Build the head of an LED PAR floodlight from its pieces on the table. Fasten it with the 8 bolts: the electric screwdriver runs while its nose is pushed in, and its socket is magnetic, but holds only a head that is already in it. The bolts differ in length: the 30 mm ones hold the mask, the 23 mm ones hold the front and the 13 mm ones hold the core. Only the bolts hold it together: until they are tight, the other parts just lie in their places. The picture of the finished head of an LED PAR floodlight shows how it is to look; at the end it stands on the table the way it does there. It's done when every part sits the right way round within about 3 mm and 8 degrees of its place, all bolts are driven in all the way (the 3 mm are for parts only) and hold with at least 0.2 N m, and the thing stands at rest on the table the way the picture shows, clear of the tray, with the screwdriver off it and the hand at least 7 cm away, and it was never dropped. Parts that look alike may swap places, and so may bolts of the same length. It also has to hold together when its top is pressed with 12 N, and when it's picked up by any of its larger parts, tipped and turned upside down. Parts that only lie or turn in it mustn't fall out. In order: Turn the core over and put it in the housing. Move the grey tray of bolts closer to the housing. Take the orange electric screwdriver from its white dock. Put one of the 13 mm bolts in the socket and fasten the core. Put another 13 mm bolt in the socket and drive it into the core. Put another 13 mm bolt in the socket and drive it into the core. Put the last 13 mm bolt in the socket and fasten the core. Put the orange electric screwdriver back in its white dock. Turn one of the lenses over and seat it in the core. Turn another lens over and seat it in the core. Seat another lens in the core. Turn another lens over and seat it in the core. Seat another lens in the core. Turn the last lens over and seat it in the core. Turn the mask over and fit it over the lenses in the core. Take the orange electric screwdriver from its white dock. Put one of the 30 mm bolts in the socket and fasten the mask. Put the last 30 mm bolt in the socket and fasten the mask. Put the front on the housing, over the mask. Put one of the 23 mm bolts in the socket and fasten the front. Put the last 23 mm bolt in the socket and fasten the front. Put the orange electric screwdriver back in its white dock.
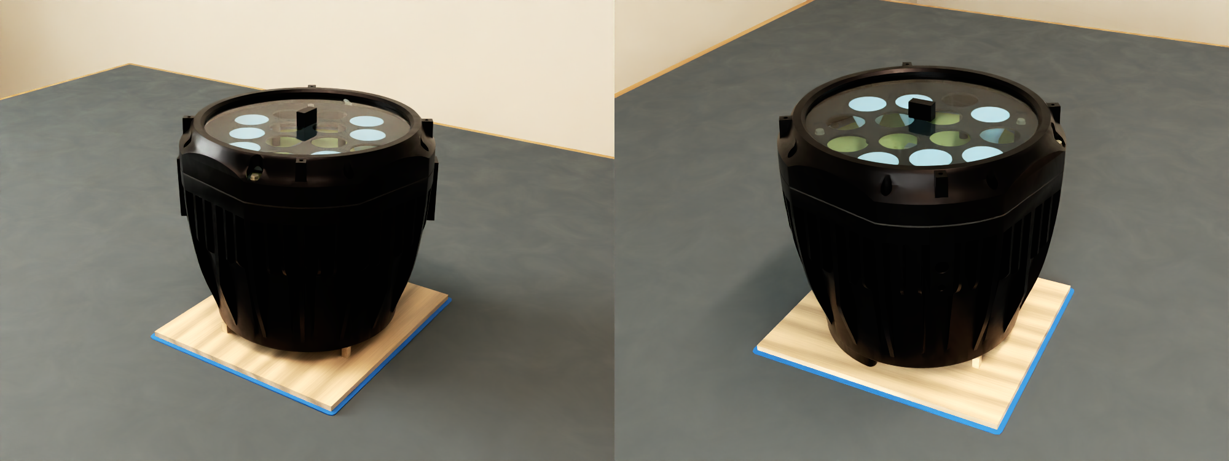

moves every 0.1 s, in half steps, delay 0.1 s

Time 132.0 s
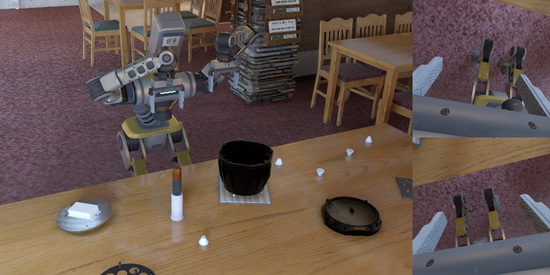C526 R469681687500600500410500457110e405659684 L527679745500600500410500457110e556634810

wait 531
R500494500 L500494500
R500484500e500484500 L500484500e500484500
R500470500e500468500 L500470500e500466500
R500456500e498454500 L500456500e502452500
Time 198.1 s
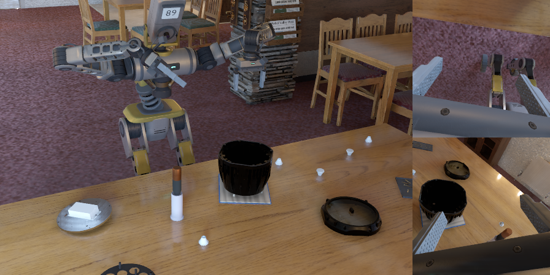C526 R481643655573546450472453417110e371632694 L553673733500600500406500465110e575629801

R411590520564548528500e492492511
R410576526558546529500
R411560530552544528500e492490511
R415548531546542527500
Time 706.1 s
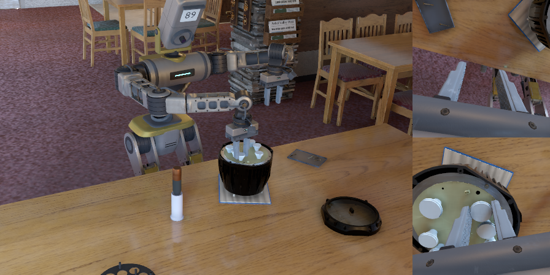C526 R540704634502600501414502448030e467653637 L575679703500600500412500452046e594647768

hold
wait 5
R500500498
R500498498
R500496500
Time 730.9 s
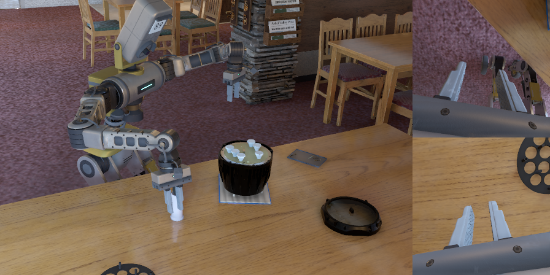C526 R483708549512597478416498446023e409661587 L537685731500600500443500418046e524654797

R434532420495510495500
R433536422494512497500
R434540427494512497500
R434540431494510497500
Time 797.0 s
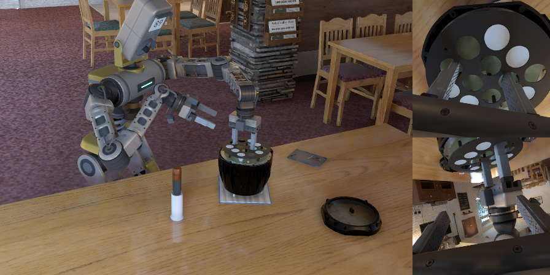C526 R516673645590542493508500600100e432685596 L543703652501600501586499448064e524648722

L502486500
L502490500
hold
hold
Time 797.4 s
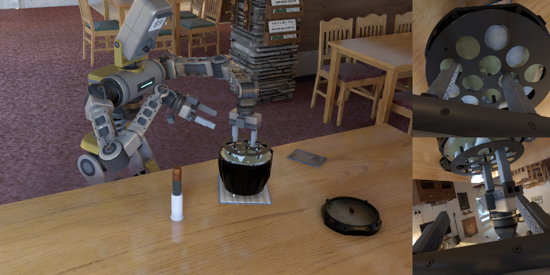C526 R516673645590542493508500600100e432685596 L543701653501600501586499448064e524647722

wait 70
L500506498
L500510498e502516498
L498512498
L498508500
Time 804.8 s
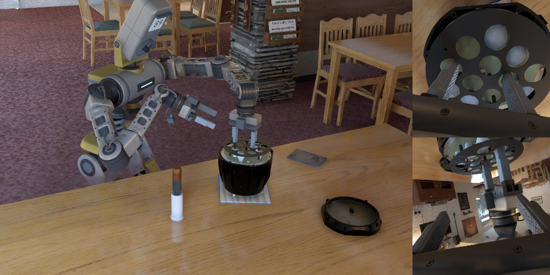C526 R516673645590542493508500600100e432685596 L543702652501600501586500448064e524649722

hold
hold
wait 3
L500498500
L500496500
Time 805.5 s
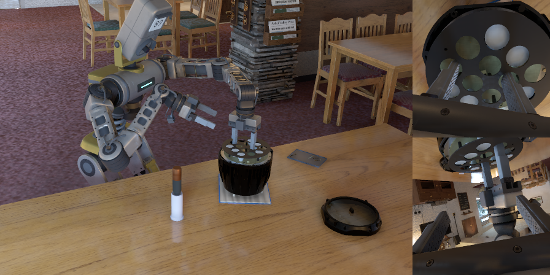C526 R516673645590542493508500600100e432685596 L543703652501600501586499448064e524649722

hold
L500500500
L500502500
hold
hold
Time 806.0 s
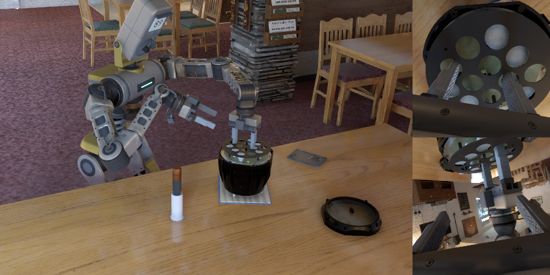C526 R516673645590542493508500600100e432685596 L543703652501600501586499448064e524649722

hold
hold
hold
L500498500
hold
hold
L500502500
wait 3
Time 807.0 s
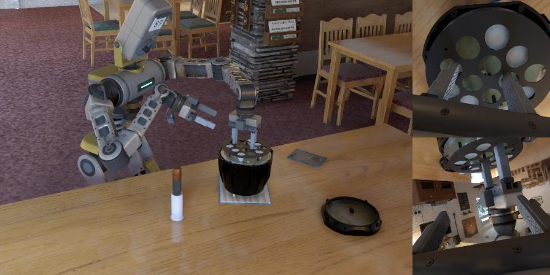C526 R516673645590542493508500600100e432685596 L543703652501600501586499448064e524649722

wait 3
L500498500
L500496498
hold
L500500500
hold
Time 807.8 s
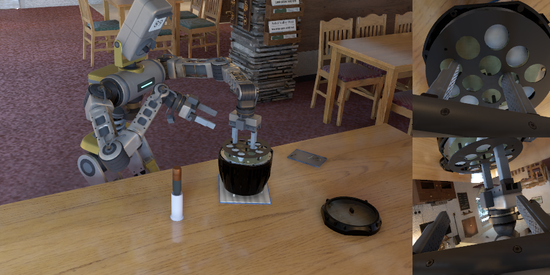C526 R516673645590542493508500600100e432685596 L543702652501600501586499448064e524649721

L502502500
L500502500
hold
hold
hold
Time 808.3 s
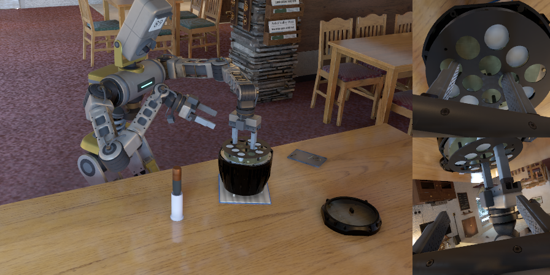C526 R516673645590542493508500600100e432685596 L543703652501600501586499448064e524649721

L500498500
L500496500
hold
L500500500
L500502500
hold
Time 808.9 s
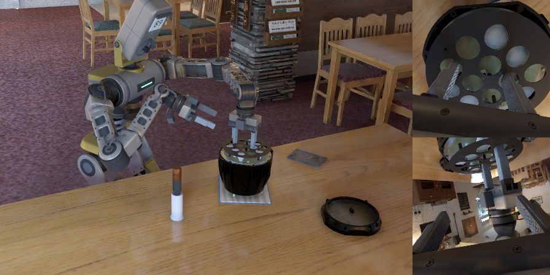C526 R516673645590542493508500600100e432685596 L543702652501600501586499448064e524649722

L500502500
hold
hold
hold
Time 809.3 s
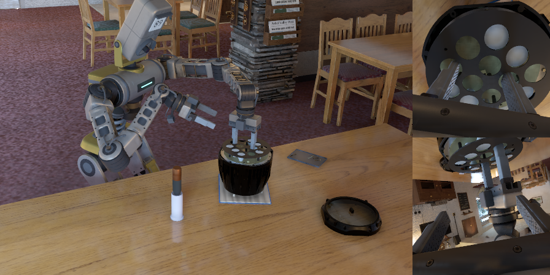C526 R516673645590542493508500600100e432685596 L543703652501600501586499448064e524649721

L500498500
L500496500
hold
L500502500
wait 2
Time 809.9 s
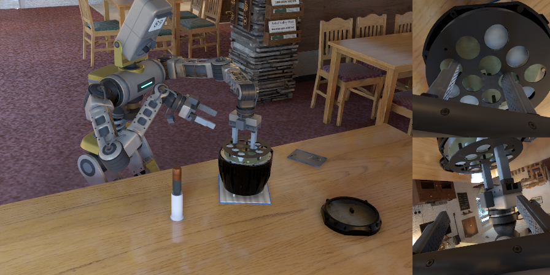C526 R516673645590542493508500600100e432685596 L543703652501600501586499448064e524649722

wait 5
L500498500
hold
hold
L498502500
hold
hold
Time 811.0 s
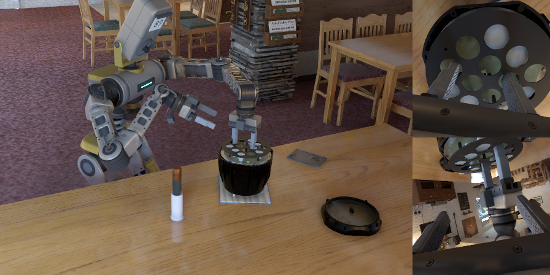C526 R516673645590542493508500600100e432685596 L543703652501600501586499448064e524649722

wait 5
Le502510500
hold
hold
hold
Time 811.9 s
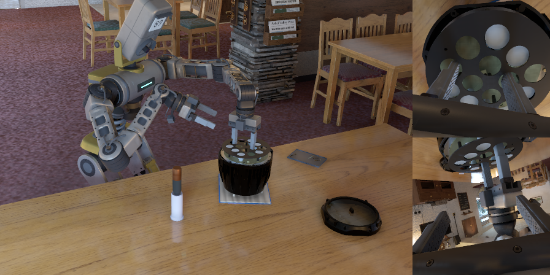C526 R516673645590542493508500600100e432685596 L543703652501600501586500448064e525651722

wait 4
L500498500
L502496500
L500498500
L498502500
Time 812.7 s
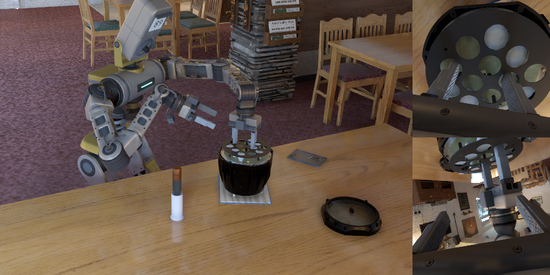C526 R516673645590542493508500600100e432685596 L543702652501600501586499448064e525650722

L500504500
hold
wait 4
L500502500
L500506500e502514500
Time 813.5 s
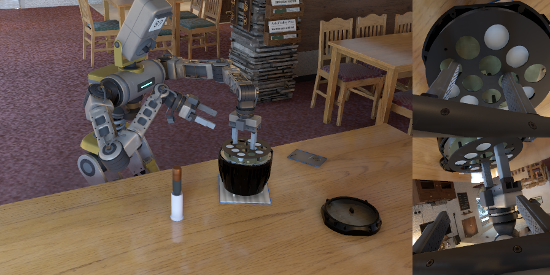C526 R516673645590542493508500600100e432685596 L543703652501600501586499448064e525651722

L500508500
hold
hold
hold
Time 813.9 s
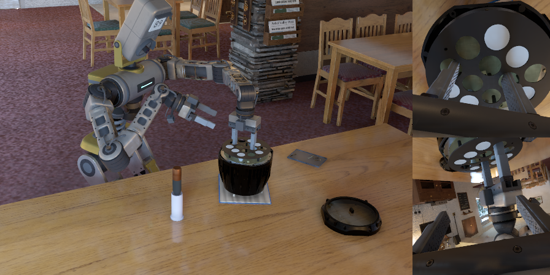C526 R515673645590542493508500600100e432685596 L543704652502600501586499448064e525652722

hold
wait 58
L500502500
L500498500
L500494500
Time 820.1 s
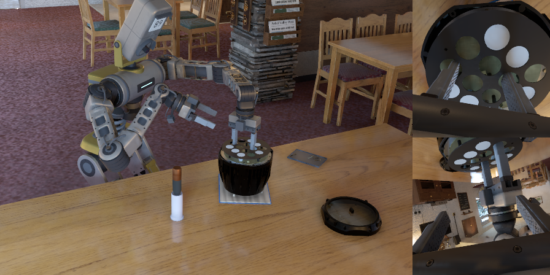C526 R515673645590542493508500600100e432685596 L543704652501600501586499448064e525652722

L500488500
L500486500
L500488500
hold
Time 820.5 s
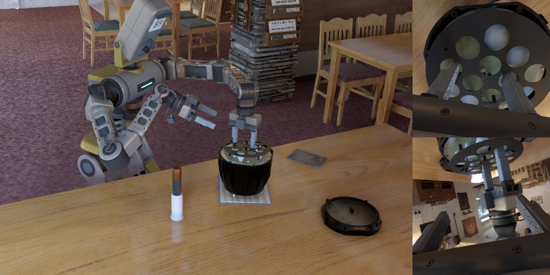C526 R516673645590542493508500600100e432685596 L543701652501600501586499448064e525652721

L500498500
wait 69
L500504500
L500510500
L500512500e504516501
